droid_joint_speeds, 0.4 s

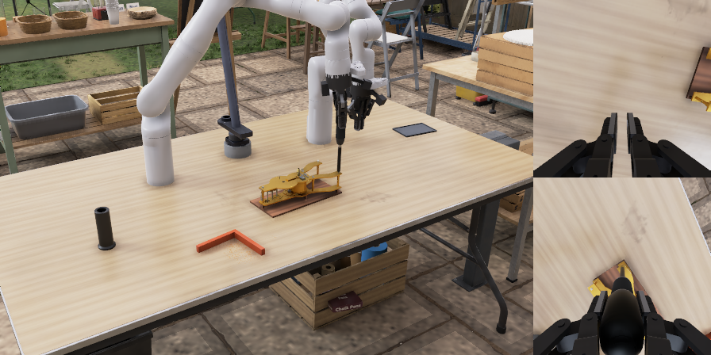R joints 59 38 22 65 -16 75 -158, 450 117 255, 4 10 -99, 87 -50 -1, 34. L joints 10 8 2 127 0 44 -19, 338 286 171, 0 0 -100, 20 -98 0, 11. Camera 1775 -952 876, -77 47 -44, 52 85 -1

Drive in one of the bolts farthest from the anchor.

[0.00, 0.00, 0.00, 0.01, 0.00, -0.01, 0.00, 0.72, 0.00, 0.00, 0.00, 0.00, 0.00, 0.00, 0.00, 0.87]
